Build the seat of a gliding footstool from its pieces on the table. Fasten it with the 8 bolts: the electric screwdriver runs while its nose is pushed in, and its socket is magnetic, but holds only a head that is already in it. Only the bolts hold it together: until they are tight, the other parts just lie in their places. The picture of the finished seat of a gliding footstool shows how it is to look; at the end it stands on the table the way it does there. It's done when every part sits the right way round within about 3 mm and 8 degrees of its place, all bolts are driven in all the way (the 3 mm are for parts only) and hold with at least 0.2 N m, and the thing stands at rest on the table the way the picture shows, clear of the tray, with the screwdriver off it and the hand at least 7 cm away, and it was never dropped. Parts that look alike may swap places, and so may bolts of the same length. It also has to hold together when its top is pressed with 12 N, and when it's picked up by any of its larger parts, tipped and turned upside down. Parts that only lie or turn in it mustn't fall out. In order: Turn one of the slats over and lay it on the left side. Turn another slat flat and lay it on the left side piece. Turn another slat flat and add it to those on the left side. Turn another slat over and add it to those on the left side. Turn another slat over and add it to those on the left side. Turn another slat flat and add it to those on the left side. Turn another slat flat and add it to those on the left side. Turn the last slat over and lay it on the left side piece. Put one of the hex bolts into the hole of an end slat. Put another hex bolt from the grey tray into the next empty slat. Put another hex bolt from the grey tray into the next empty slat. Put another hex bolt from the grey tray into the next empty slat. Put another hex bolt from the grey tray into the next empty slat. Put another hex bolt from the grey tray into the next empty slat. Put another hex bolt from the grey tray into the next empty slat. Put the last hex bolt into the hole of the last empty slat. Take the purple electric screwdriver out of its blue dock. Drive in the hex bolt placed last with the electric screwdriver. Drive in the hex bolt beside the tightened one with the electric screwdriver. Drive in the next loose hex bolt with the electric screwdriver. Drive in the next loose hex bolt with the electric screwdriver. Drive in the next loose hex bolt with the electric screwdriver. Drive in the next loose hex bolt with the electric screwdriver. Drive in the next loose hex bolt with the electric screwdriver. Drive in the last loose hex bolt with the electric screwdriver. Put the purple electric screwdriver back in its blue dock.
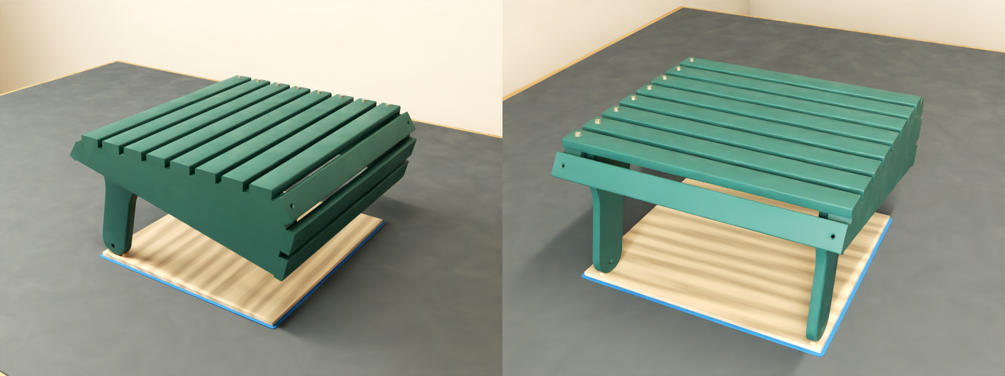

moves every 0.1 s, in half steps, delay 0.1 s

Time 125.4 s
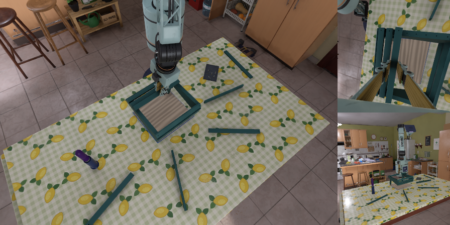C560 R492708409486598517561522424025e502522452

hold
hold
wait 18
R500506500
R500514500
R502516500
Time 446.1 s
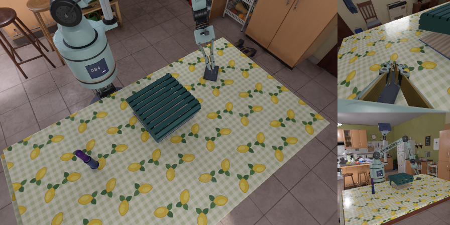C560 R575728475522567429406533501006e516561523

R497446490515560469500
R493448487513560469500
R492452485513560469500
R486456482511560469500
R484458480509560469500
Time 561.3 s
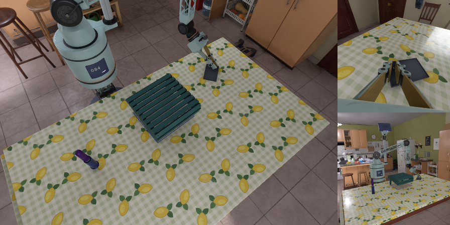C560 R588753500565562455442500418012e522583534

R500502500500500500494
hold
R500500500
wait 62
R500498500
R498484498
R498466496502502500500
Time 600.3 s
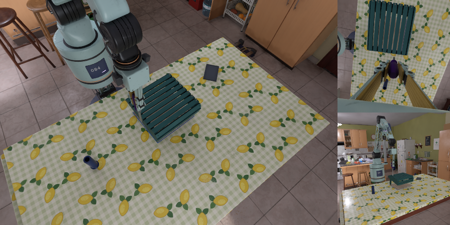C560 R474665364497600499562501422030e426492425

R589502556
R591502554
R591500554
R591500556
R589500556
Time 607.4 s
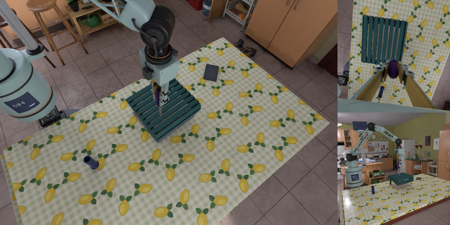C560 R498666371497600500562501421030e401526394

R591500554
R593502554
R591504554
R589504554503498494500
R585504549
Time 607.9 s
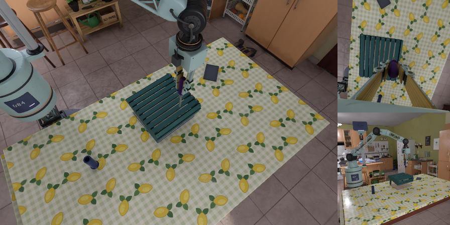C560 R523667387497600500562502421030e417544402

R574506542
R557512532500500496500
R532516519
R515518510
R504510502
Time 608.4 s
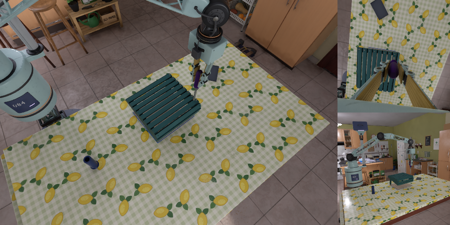C560 R538670396498600500562501422030e425558406

hold
hold
hold
R500500500
hold
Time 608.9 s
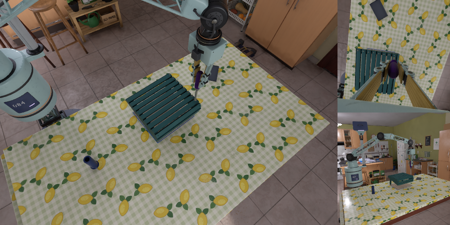C560 R538671396500600500562501422030e425557406

hold
hold
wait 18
R504498502
R507500507
R509502509
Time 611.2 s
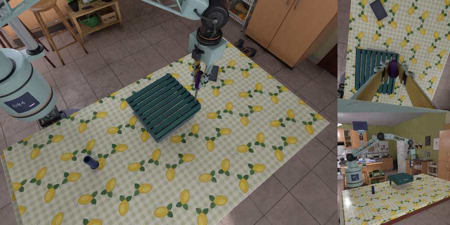C560 R539671396499600501562501422030e426558406

R509504509
R507502507
R506504503
R502502500
R500502498
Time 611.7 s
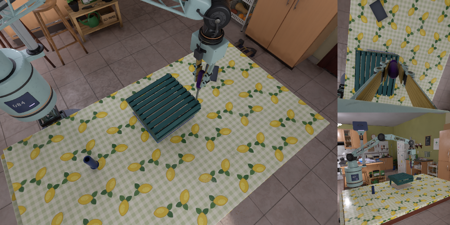C560 R541672398499600500562501422030e427561407

R500500498
R500502500
R500504500
hold
R500504500
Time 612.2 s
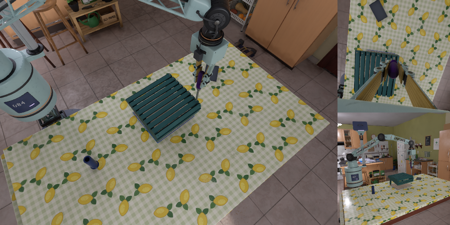C560 R541673398499600501562501422030e427561407

R500506500
R500508500
R500508500
R500508500
hold
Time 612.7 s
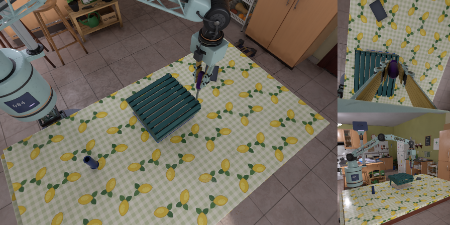C560 R541673398499600500562501422030e427561407

R500508500
R500510500
hold
R502512498
hold
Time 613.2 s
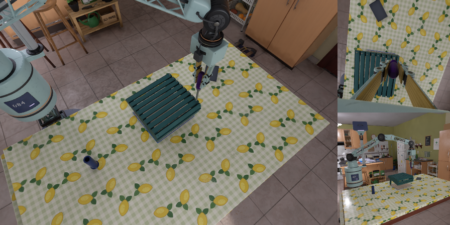C560 R541674398499600501562501422030e427562406

hold
R500506500
hold
hold
hold
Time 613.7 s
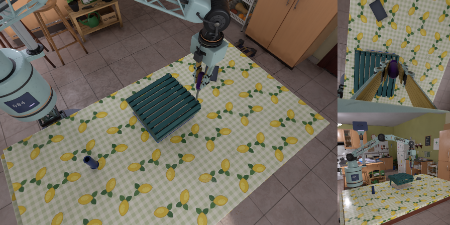C560 R541674398499600501562501422030e428562406

hold
hold
hold
hold
hold
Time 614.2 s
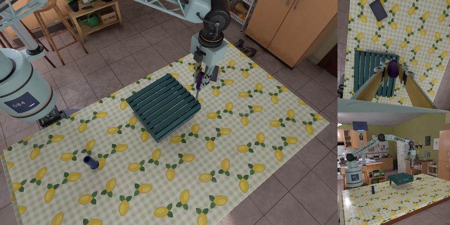C560 R541674398499600501562501422030e428562406

hold
hold
hold
hold
hold
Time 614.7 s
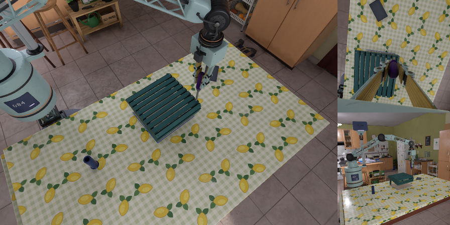C560 R541674398499600501562501422030e428562406

hold
hold
hold
hold
hold
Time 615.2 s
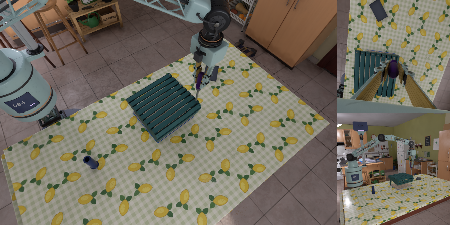C560 R541675398499600501562501422030e428562406

hold
hold
hold
hold
hold
hold
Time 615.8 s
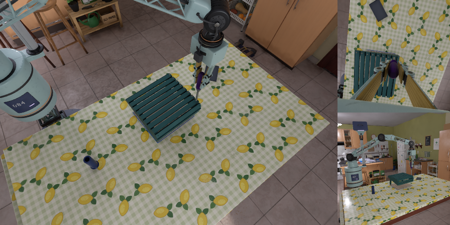C560 R541675398499600501562501422030e428562406

hold
hold
hold
hold
hold
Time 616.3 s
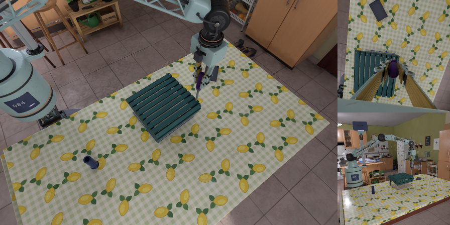C560 R541675398499600501562501422030e428562406

hold
hold
hold
hold
hold
hold
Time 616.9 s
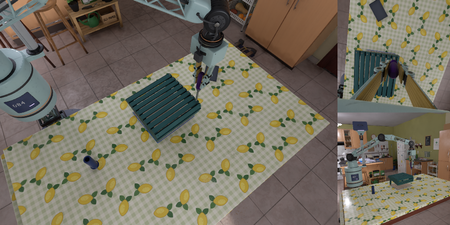C560 R541675398499600501562501422030e428562406

hold
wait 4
R500502500
R500488500
R498478498
R491478493
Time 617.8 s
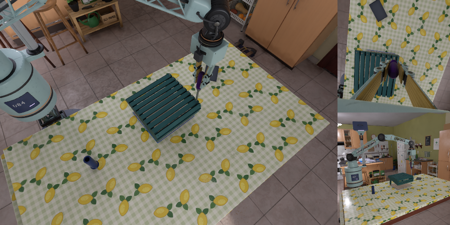C560 R541673397499600500562501422030e427560407

R485488490
R489498493
R494498497
hold
hold
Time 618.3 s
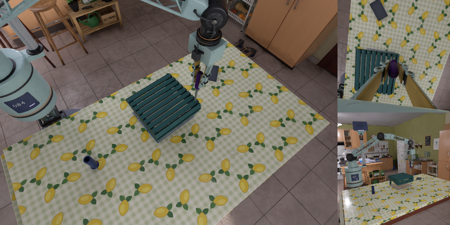C560 R538671396500600500562501422030e425557406

hold
hold
hold
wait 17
R504500504
R507500507
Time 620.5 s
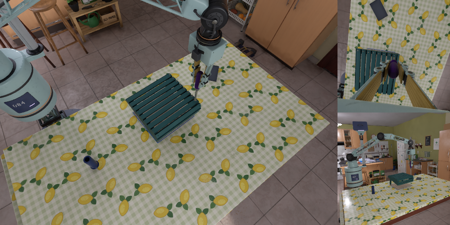C560 R538671396499600500562501422030e425558406

R509502507
R510500505
R508500505
R504502502
hold
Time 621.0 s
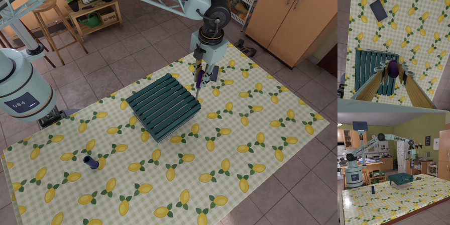C560 R541672398499600500562501422030e427560407

R500502500
hold
R500502500
R500502500
R500502500
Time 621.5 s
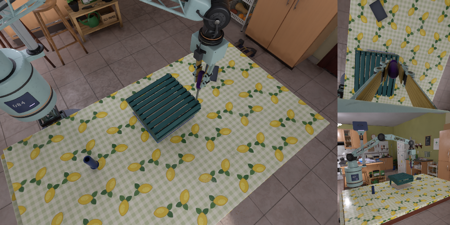C560 R541673398499600500562501422030e427561407

R500504500
R500504500
R500504500
R500504500
hold
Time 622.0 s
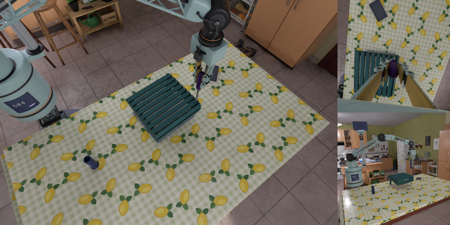C560 R541674398499600500562501422030e427561407

R500502500
R500504500
R500506500
R500508500
hold
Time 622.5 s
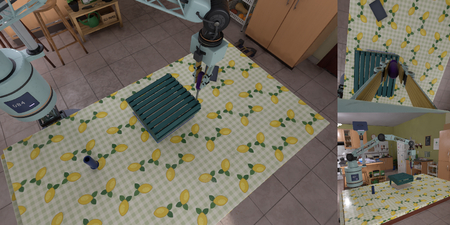C560 R541674398499600500562501422030e427561407

R500506502
hold
R500506500
hold
hold
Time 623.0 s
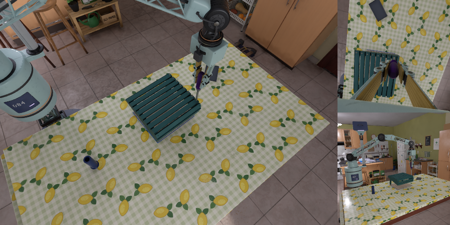C560 R541675398499600500562500422030e427561407

hold
hold
hold
hold
hold
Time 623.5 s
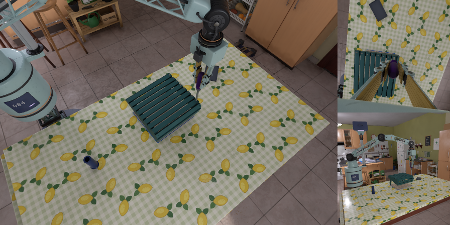C560 R541675398499600500562501422030e427561407

hold
hold
hold
hold
hold
hold
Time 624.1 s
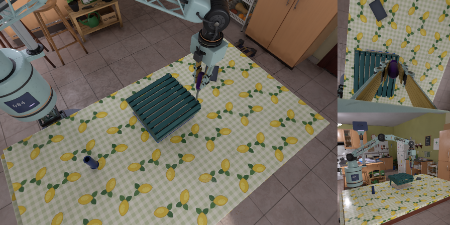C560 R541675398499600500562501422030e427561407

hold
hold
hold
hold
hold
hold
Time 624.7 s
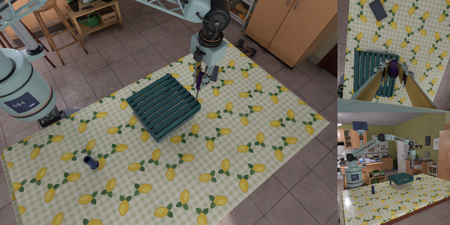C560 R541675398499600500562501422030e427561407

hold
hold
hold
hold
hold
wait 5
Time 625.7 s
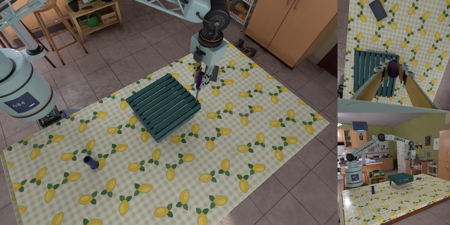C560 R541675398499600500562501422030e427561407

hold
hold
hold
hold
hold
hold
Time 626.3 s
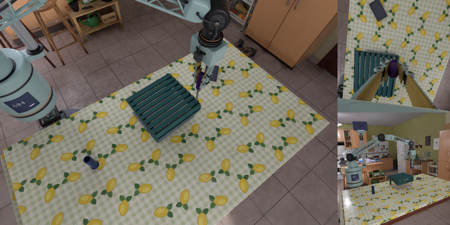C560 R541675398499600500562501422030e427561407

hold
hold
hold
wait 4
R500508500
hold
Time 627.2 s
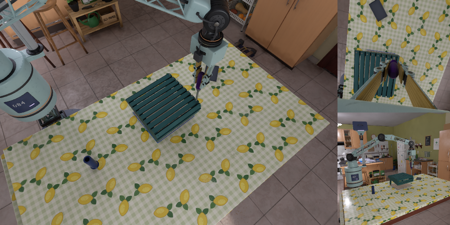C560 R541675398499600500562501422030e427561407

hold
hold
hold
R500508500
hold
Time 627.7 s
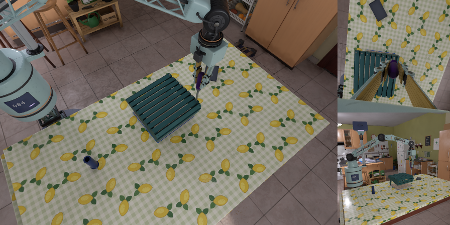C560 R541675398499600500562501422030e427561407

R500508500
hold
R500508500
hold
R500508500
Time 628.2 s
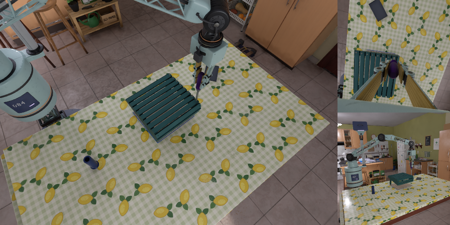C560 R541675398499600500562501422030e428562407

hold
hold
R498508500
hold
R500508500
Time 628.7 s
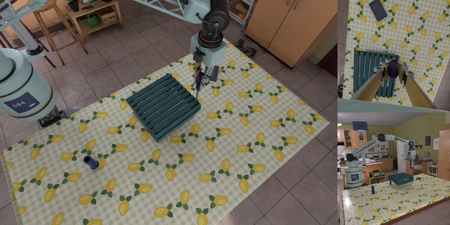C560 R540675398500600500562500422030e427561407

hold
hold
hold
hold
hold
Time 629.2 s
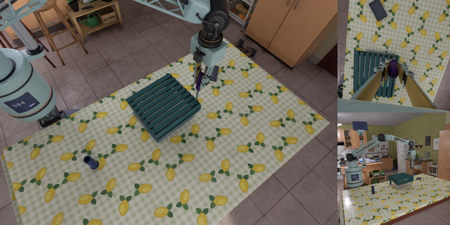C560 R541675398499600500562501422030e427562407

hold
R500508500
hold
R500510500
hold
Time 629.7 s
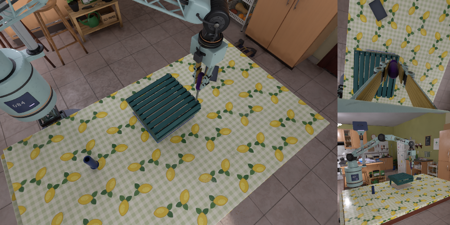C560 R541676398499600500562501422030e428562407

hold
hold
R500510500
hold
hold
